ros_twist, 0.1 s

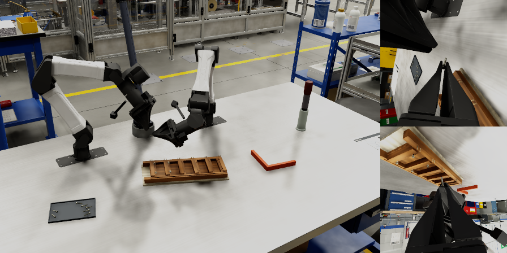R 192 -75 139, 53 41 -74, -73 67 -14, 10. L 219 -49 119, -35 -83 -45, -9 50 -86, 6. Camera 1417 -640 873, -75 47 -48, 52 85 2

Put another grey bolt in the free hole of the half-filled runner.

right_twist: {linear: {x: 0.156, y: -0.093, z: -0.019}, angular: {x: -0.40, y: 0.13, z: -0.27}}
right_gripper: {position: 0.010}
left_twist: {linear: {x: 0.155, y: -0.056, z: -0.075}, angular: {x: 0.61, y: -0.79, z: 0.09}}
left_gripper: {position: 0.002}
